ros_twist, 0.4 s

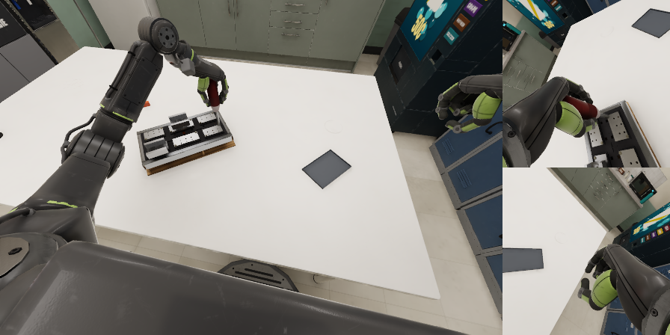R 483 -334 262, 1 0 -100, 98 17 1, 3, tips 18 34 106, 18 60 108, 6 43 74, -10 40 66, -21 39 60. L 575 232 172, 0 5 -100, -70 71 3, 25, tips 16 -23 124, 24 -63 125, 6 -63 124, -10 -43 56, -22 -42 51. Base. Head 12 56. Camera 91 13 552, 55 12 -83, 21 -98 0

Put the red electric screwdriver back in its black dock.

right_twist: {linear: {x: 0.001, y: 0.000, z: 0.000}, angular: {x: 0.00, y: 0.00, z: 0.00}}
right_gripper: {position: 0.004}
right_thumb: {thumb_x: 0.000, thumb_y: 0.000, thumb_z: 0.000}
right_index: {index_x: 0.000, index_y: 0.000, index_z: 0.000}
right_middle: {middle_x: 0.000, middle_y: 0.000, middle_z: 0.000}
right_ring: {ring_x: 0.000, ring_y: 0.000, ring_z: 0.000}
right_little: {little_x: 0.000, little_y: 0.000, little_z: 0.000}
left_twist: {linear: {x: 0.003, y: -0.003, z: 0.018}, angular: {x: 0.00, y: 0.00, z: 0.00}}
left_gripper: {position: 0.011}
left_thumb: {thumb_x: 0.003, thumb_y: 0.058, thumb_z: 0.020}
left_index: {index_x: 0.004, index_y: -0.031, index_z: 0.009}
left_middle: {middle_x: 0.000, middle_y: -0.024, middle_z: 0.010}
left_ring: {ring_x: 0.000, ring_y: 0.000, ring_z: 0.000}
left_little: {little_x: 0.000, little_y: 0.000, little_z: 0.000}
cmd_vel: {linear: {x: 0.000, y: 0.000}, angular: {z: 0.000}}
head: {pan: 0.00, tilt: 0.00}
